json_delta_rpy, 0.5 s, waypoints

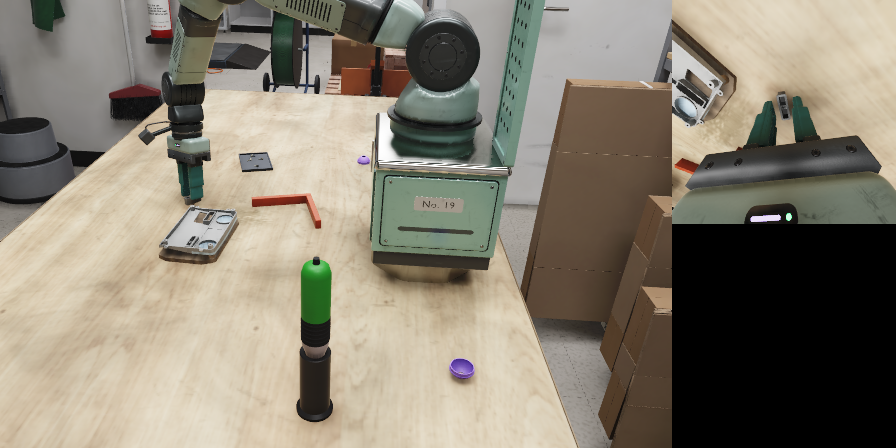R 494 -174 25, -4 16 -99, 77 -63 -13, 26. Camera 110 936 563, 5 -88 -47, -100 -7 3

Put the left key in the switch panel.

{"arm": {"position": {"x": -0.1, "y": 0.4, "z": -0.5}, "rotation": {"roll": 0.0, "pitch": -0.1, "yaw": 0.1}, "grip": 0.22}}
